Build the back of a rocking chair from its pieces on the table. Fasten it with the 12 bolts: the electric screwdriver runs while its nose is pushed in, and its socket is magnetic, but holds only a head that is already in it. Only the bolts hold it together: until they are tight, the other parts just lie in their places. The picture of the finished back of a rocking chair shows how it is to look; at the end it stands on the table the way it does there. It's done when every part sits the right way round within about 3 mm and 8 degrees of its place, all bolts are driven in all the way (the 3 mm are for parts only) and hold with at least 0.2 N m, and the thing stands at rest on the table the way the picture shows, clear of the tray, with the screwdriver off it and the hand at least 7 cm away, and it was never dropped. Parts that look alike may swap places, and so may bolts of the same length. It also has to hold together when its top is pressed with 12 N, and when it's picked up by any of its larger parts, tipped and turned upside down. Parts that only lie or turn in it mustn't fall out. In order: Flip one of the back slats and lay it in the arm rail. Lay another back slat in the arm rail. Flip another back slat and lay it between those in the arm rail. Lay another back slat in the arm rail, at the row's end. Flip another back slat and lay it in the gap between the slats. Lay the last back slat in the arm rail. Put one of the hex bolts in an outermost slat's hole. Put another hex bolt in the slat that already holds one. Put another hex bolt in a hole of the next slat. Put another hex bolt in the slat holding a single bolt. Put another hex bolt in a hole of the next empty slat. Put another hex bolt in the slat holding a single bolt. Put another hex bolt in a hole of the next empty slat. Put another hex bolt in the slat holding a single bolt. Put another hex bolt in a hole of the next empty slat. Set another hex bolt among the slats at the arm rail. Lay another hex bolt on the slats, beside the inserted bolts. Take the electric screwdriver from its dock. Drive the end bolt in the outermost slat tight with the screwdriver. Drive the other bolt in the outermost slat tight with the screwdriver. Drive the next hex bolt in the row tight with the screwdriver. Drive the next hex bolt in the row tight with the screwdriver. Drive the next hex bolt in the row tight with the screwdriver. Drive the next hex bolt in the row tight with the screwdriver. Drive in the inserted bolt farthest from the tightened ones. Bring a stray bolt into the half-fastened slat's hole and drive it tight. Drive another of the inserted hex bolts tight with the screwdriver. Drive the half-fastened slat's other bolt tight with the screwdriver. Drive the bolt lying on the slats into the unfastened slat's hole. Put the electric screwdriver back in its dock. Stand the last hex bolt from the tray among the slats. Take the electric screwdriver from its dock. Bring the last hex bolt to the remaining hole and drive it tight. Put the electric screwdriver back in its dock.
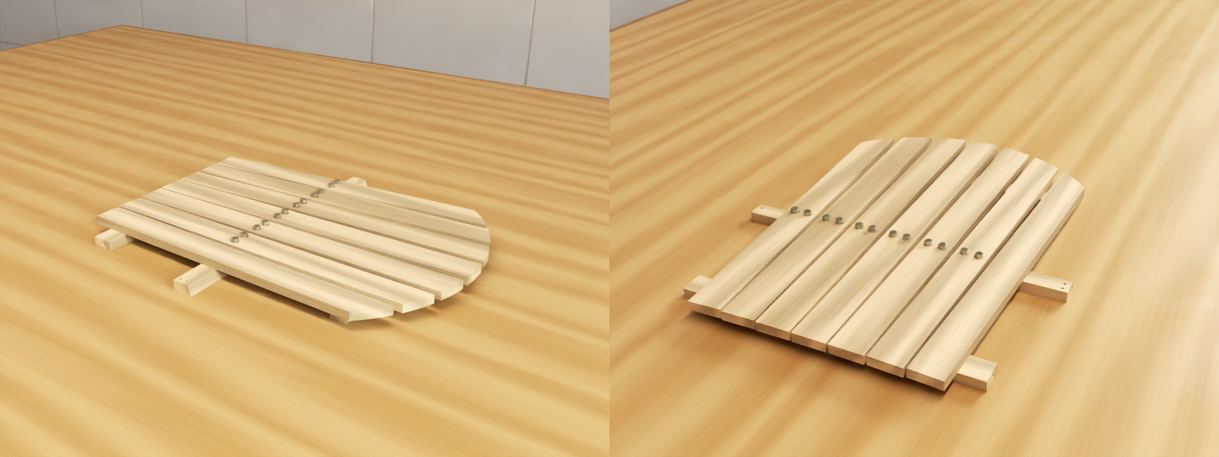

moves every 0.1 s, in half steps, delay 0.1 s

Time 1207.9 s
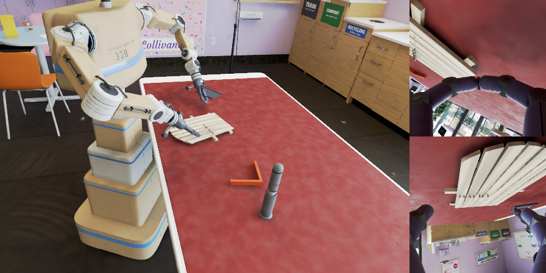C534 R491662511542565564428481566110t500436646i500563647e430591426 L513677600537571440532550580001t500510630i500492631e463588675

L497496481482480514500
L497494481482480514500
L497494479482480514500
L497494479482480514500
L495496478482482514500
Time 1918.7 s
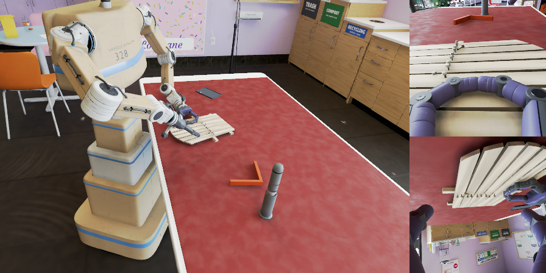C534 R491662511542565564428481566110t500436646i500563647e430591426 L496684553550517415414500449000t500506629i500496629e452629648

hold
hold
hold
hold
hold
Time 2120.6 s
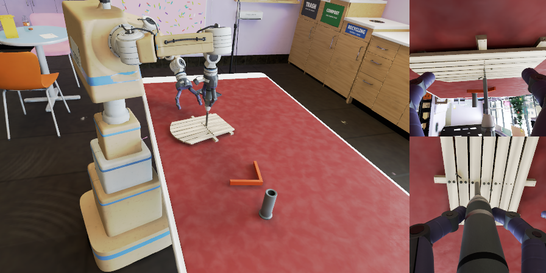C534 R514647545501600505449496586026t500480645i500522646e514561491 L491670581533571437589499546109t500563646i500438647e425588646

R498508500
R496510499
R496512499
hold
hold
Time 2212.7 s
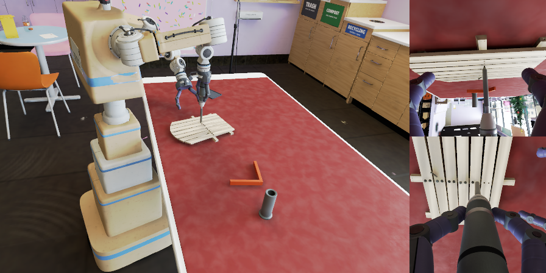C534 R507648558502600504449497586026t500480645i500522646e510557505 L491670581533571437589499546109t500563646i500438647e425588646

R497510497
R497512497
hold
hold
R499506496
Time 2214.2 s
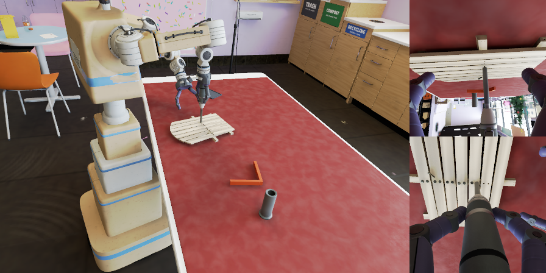C534 R507650558502600505449497586025t500481645i500522646e510559506 L491670581533570437589499546109t500563646i500438647e425589646

hold
R497510495
hold
hold
hold
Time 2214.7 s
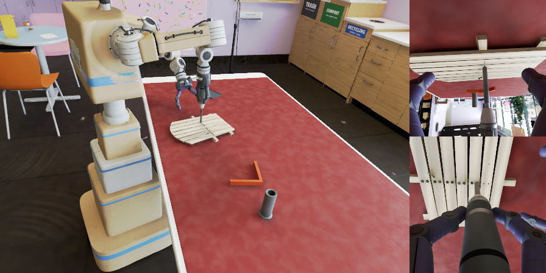C534 R507651558502600505449497586025t500481645i500522646e510559506 L491670581533570437589499546109t500563646i500438647e425588646

hold
hold
R497510495
hold
hold
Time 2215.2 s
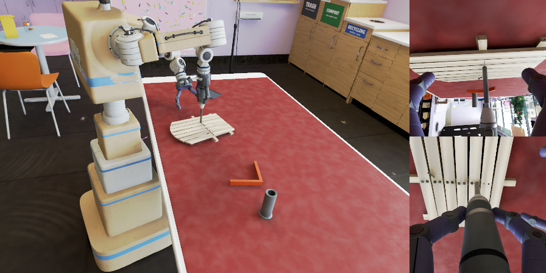C534 R507651558502600505449497586025t500481645i500522646e510559506 L491670581533570437589499546109t500563646i500438647e425588646

hold
hold
hold
R497510495
hold
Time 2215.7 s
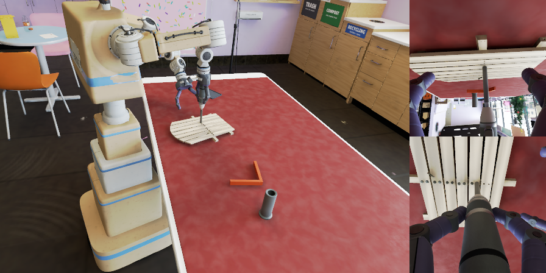C534 R507651558502600505449497586025t500481645i500522646e510560506 L491670581533570437589499546109t500563646i500438647e425588646

hold
hold
hold
hold
hold
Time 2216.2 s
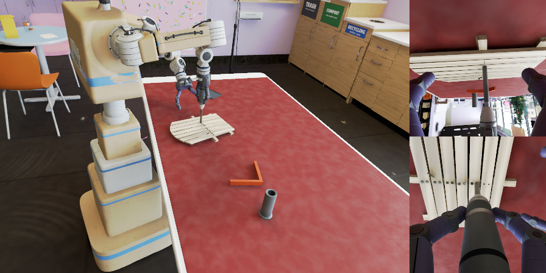C534 R507651558502600505449497586025t500481645i500522646e510560506 L491670581533570437589499546109t500563646i500438647e425588646

R499510498
hold
R497508495
R497510495498502500500
hold
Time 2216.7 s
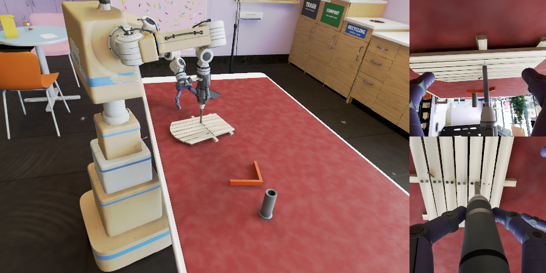C534 R507651558502600505449497586026t500481645i500523646e510560506 L491670581533571437589499546109t500563646i500438647e425588646

hold
hold
hold
hold
Re509600490
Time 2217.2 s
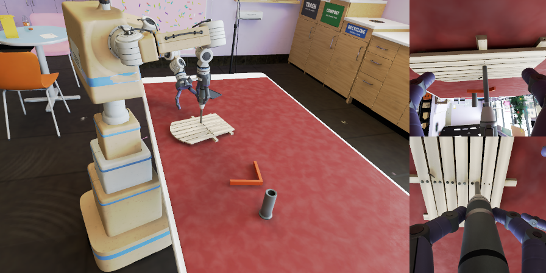C534 R507651558503600504450498586026t500481645i500523646e510560506 L491670581533570437589499546109t500563646i500438647e425588646

Le500502498
Ri500462481
Rt500524489
hold
hold
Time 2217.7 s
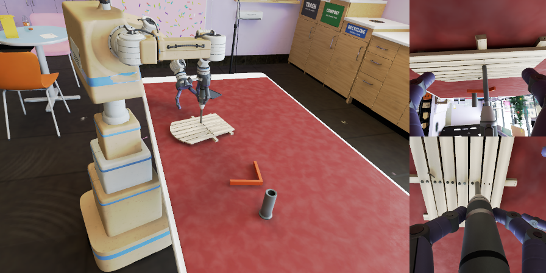C534 R507652558502600504450498586025t500481644i500523646e511570505 L491670581533571437589499546109t500563646i500438647e425589646

hold
hold
hold
hold
hold
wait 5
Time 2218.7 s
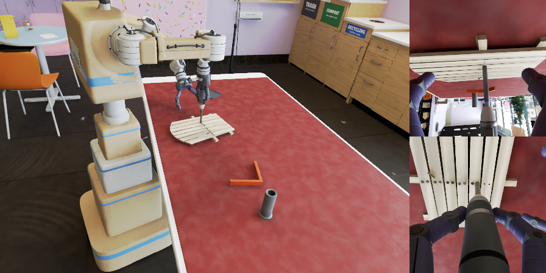C534 R507652558502600504450498586025t500481644i500523646e511570505 L491670581533570437589499546109t500563646i500438647e425589646

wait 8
Rt500525489
hold
hold
hold
hold
hold
hold
hold
R497508495
R497502495
R497498495500500502500
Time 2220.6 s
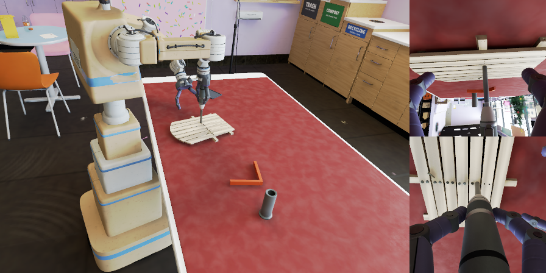C534 R507652558502600504450498586025t500481644i500523646e511570505 L491670581533570437589499546109t500563646i500438647e425589646

R502498490505500503500
R506500483511500507500e515500458
R508504475516500510500e517496440 Le502500499
R512504470518500511500e516498430
R514504469520500511500
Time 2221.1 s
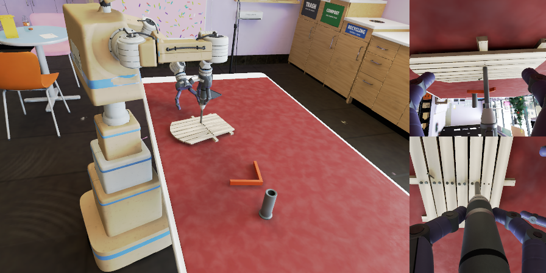C534 R508651556498599511450489586026t500481645i500523646e514570497 L490671581533571437589499546109t500563646i500438647e425589647

R512510470519500513500
R512510470521500514500
R512510470522500512500t500525488
R511512472520500511500
R510512476518500511500i500462482
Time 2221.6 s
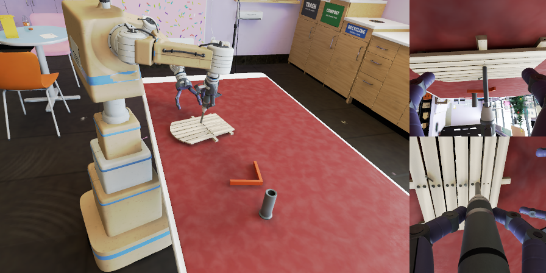C534 R512652549487595530452468582026t500481645i500523646e515573476 L491670581533571437589499546109t500563646i500438647e425588645

R505504487511500507500
R499496496
R495490503
R493486502
R496478501
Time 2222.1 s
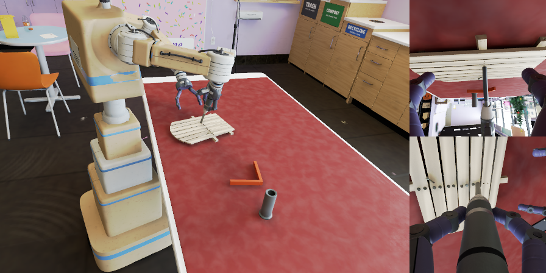C534 R513653546482591537454459579026t500481645i500523646e514575468 L491670581533571437589499546109t500563646i500438647e425588646

R498474500i500462481
R498476501493500496500
R495480505484500492500
R492482508475500485500e507464564
R489482510471498484500
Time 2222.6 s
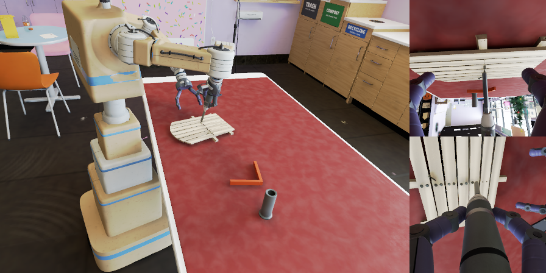C534 R513649546484593534454463580026t500481645i500523646e515572472 L491670580533571437589499546109t500563646i500438647e425588646

R489484510470498482500e496450590
R491486512471500482500e489448594
R491496510477500486500e486462579 Le501504496
R492500506482500489500
hold
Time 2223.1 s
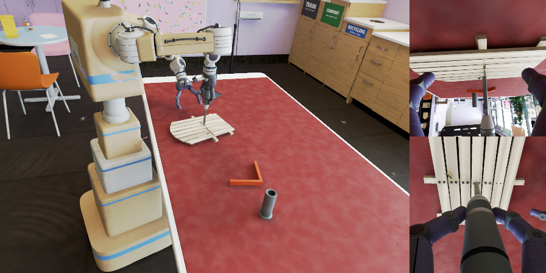C534 R512647549499600508449493586026t500481645i500523646e514560492 L491670581533570437589499546109t500563646i500438647e425588645

hold
R499496498
R499496498500500500500
hold
hold
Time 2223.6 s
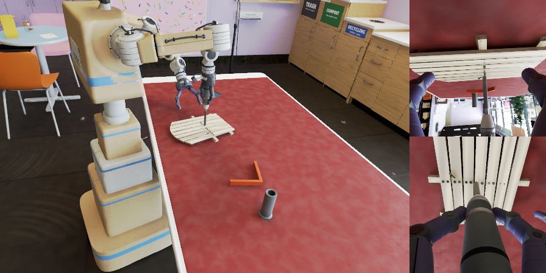C534 R512647549501600504449497586026t500481645i500523646e513560496 L491670581533571437589499546109t500563646i500438647e425588646

hold
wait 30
R500494502502500500500e497492503
R501494502503500503500
hold
hold
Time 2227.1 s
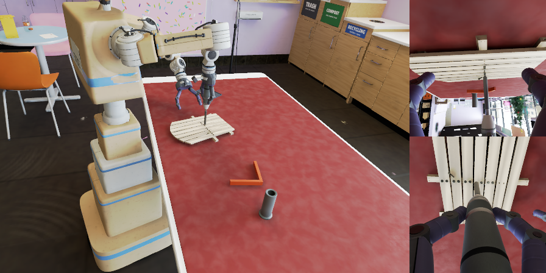C534 R512647549500600505449496586026t500481645i500523646e513559495 L491671581533571437589499546109t500563646i500438647e425589646

hold
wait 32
R496502499
R496508499
R497510497
R498510500
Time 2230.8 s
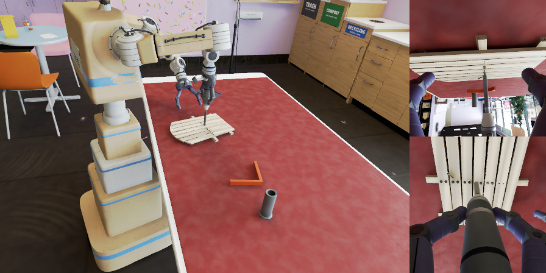C534 R512648549500600505449496586026t500481645i500523646e513560495 L491670581533571437589499546109t500563646i500438647e425589646

R496512499
R496510499
hold
R499506498
R499506498
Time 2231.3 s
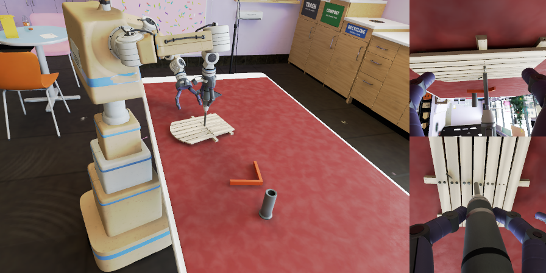C534 R512650549500600505449495586025t500481644i500523646e513561496 L491670581533571437589499546109t500563646i500438647e425589646

R497508497
hold
R497508497
hold
R497508495
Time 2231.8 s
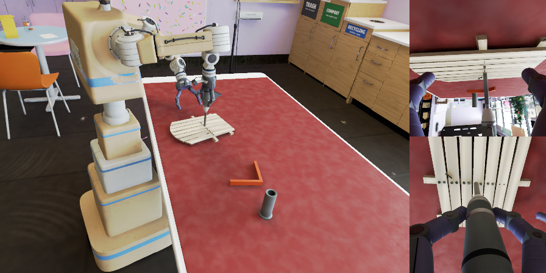C534 R512650549500600506449495586025t500481644i500523646e513561496 L491670581533571437589499546109t500563646i500438647e425589646

hold
R497510495
hold
hold
hold
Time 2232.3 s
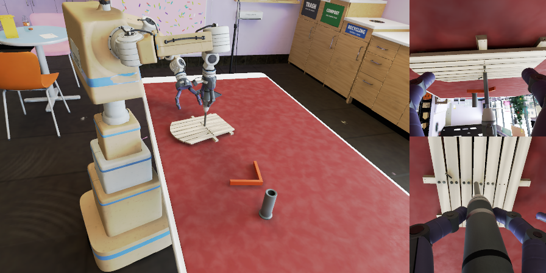C534 R512651549500600506449495586025t500481644i500523646e513562496 L491670581533571437589499546109t500563646i500438647e425589646

R497510497
hold
hold
R495510495
hold
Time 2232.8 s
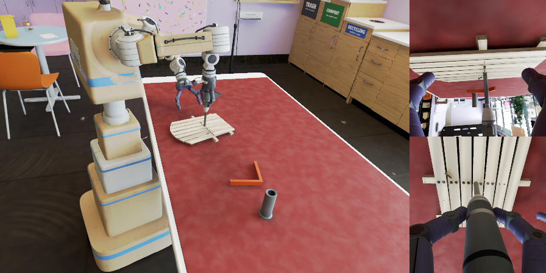C534 R512651550500600506449495586025t500481644i500523646e513562496 L491670581533571437589499546109t500563646i500438647e425589646

hold
R497510495
hold
hold
R497510495
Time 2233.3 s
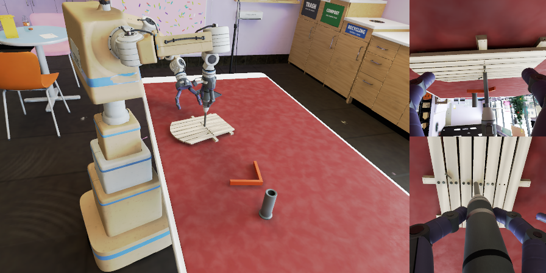C534 R512651549500600506449495586025t500481644i500523646e513562496 L491670581533571437589499546109t500563646i500438647e425589646

hold
hold
hold
R497510495
hold
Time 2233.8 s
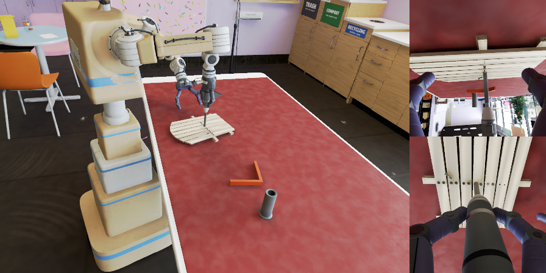C534 R512651549500600506449495586025t500481644i500523646e513562496 L491670581533571437589499546109t500563646i500438647e425589646

hold
R497510497
hold
R497510495
hold
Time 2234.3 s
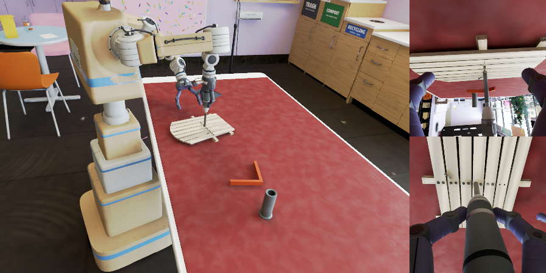C534 R512652550500600506449495586025t500481644i500523646e513562496 L491670581533571437589499546109t500563646i500438647e425589646

R497510495
hold
hold
hold
R497512495
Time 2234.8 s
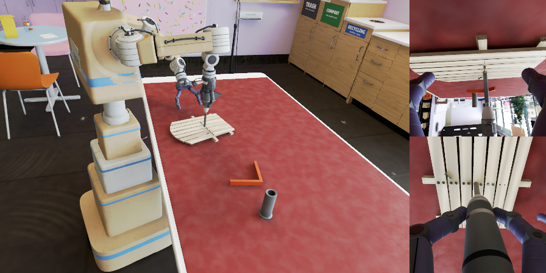C534 R512652549500600506449495586025t500481644i500523646e513562496 L491670581533571437589499546109t500563646i500438647e425589646

hold
Rt500524489
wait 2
Re503592495
hold
Ri500461480
hold
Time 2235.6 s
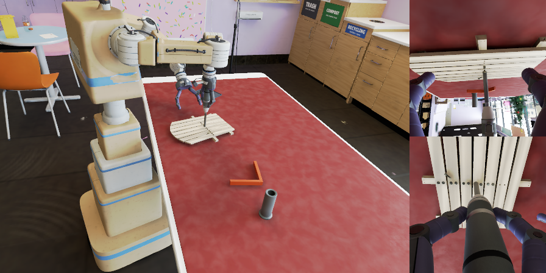C534 R512652549500600506449495586025t500482644i500523646e514573494 L491670581533571437589499546109t500563646i500438647e425589646

R495510497i500461481
hold
hold
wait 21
R495508497
R495502497e499496504
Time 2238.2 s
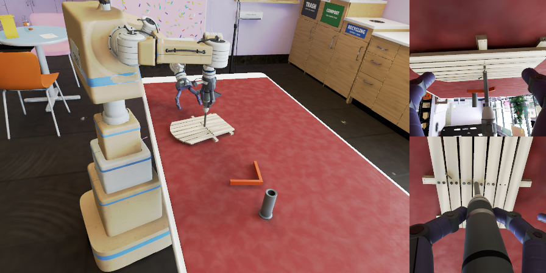C534 R512652549500600506449495586025t500482644i500523646e514573494 L491670581533571437589499546109t500563646i500438647e425589646

R500498494501500502500
R503500486507500504500e505494470
R508504477513500507500e509496449
R511504472518500511500e508496434
R514506470520500511500
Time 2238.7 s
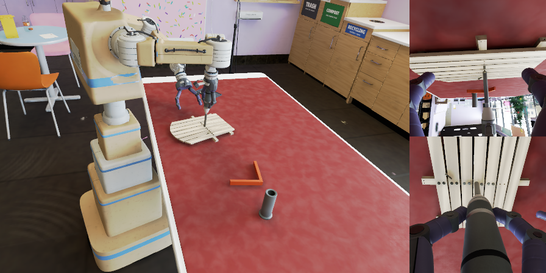C534 R513651547496599512450488586025t500481644i500523646e515571489 L490671581533571437589499546109t500563646i500438647e425589646

R513508472520500511500
R512514470519500513500
R513510472521500514500
R511512472520500511500
R511514474520500511500
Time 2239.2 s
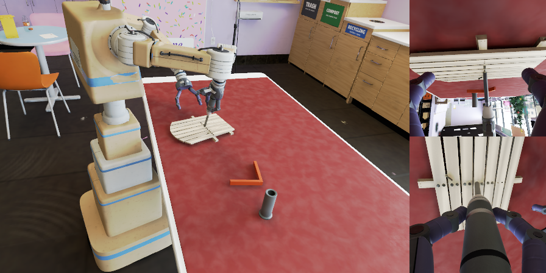C534 R517653541486595529452468582025t500481644i500523646e515574470 L491670581533571437589499546109t500563646i500438647e425589646

R504510483515500508500
R500502492507500506500
R496494501
R495488503
R493484502
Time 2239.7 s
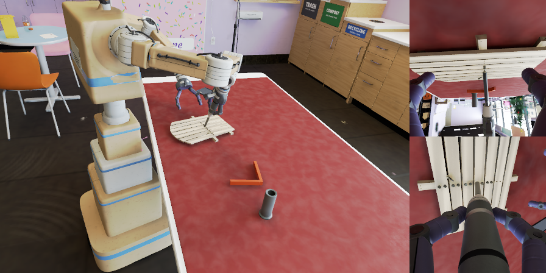C534 R519653537480590539455457578026t500481645i500523646e513576461 L491670581533571437589499546109t500563646i500438647e425589646

R498478501t500525488
R495476505497500497500i500462481e505480514
R488476515489500493500
R478476530481498487500
R471478540473500483500
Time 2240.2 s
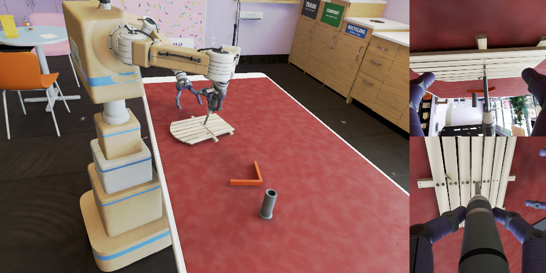C534 R518649539483593534454462580026t500481645i500523646e514573463 L491670580533571437589499546109t500563646i500438647e425588646

R468480545470500482500e509458612
R466484545468500481500e498448623
R472488538473500483500e488456611
R479494528481500487500e485472585
R487494519488500491500
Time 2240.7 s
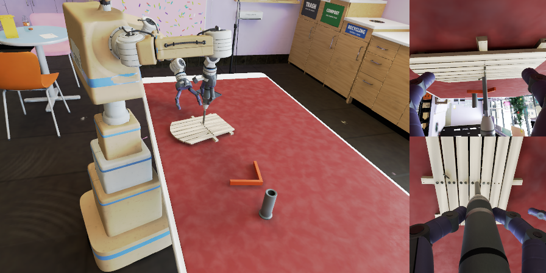C534 R511646550498600509450491586026t500481645i500523646e515563490 L491670581533570437589499546109t500563646i500438647e425589646

hold
hold
hold
R496494499
hold
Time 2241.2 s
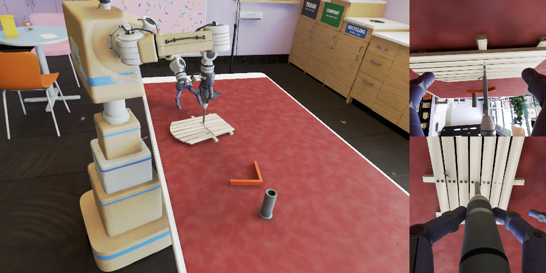C534 R510646551501600505450496586026t500481645i500523646e513561497 L491670581533571437589499546109t500563646i500438647e425588646

hold
Rt500526488
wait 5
Ri500462482
hold
hold
Rt500525488i500461480
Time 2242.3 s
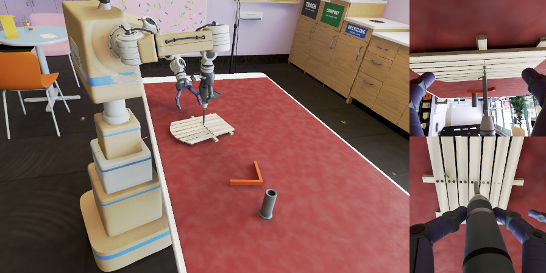C534 R510646551501600505450496586026t500482645i500524647e513560497 L491670581533571437589499546109t500563646i500438647e425588646

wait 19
R498498500
R497502503
R497508505
R497510503
R498508500
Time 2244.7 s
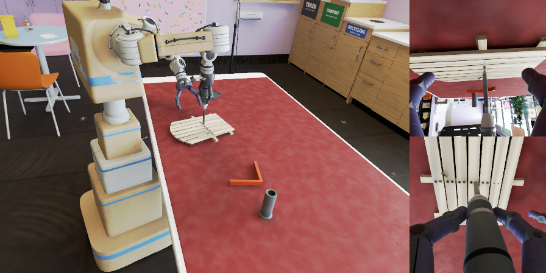C534 R510648552501600505450496586026t500482645i500524647e513561498 L491670581533571437589499546109t500563646i500438647e425588646

R497508497
R497510497
R499508498
R499506498
R499506498
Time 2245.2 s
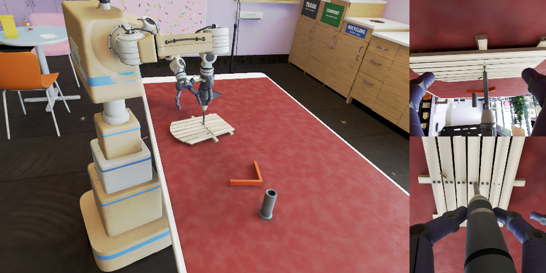C534 R510650552501600506450496586025t500482644i500524646e513563498 L491670581533571437589499546109t500563646i500438647e425588646

R497508497
R497508497t500524489
R497508497
Ri500461481
R499508498
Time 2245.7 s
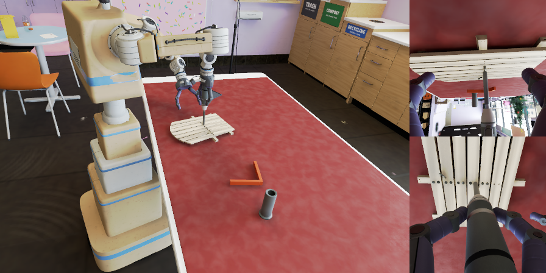C534 R510650552501600506450496586025t500482644i500524646e513563498 L491670581533571437589499546109t500563646i500438647e425588646

R499510498
hold
hold
hold
hold
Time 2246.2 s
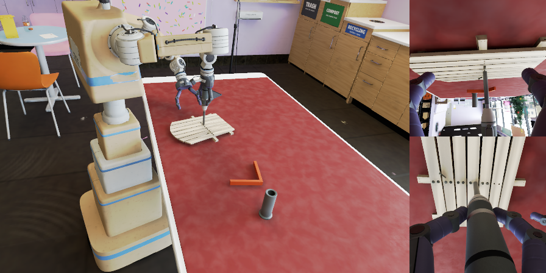C534 R510651552501600506449496586025t500482644i500524646e513563498 L491670581533571437589499546109t500563646i500438647e425588646

hold
R497510497
hold
hold
hold
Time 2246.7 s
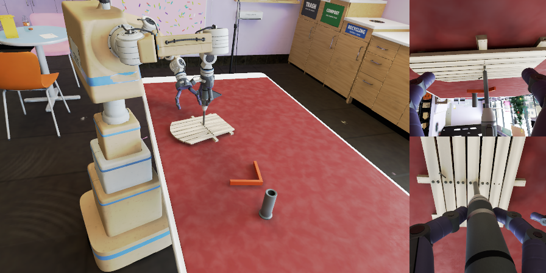C534 R510651552501600506449496586025t500482644i500524646e513564498 L491670581533571437589499546109t500563646i500438647e425588646

hold
hold
R497510495
hold
hold
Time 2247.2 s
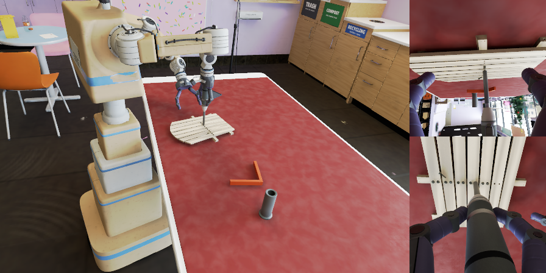C534 R510651552501600506449496586025t500482644i500524646e513564498 L491670581533571437589499546109t500563646i500438647e425588646

hold
R497510497
hold
hold
hold
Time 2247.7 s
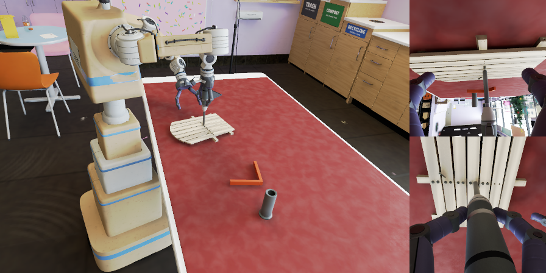C534 R510651552501600506449496586025t500482644i500524646e513564498 L491670581533571437589499546109t500563646i500438647e425588646

R495510497
hold
hold
R497510497
hold
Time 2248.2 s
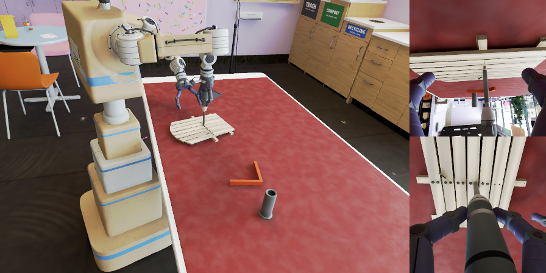C534 R510652552501600506449496586025t500482644i500524646e513564498 L491670581533571437589499546109t500563646i500438647e425588646

hold
R497510495
hold
hold
R495510497
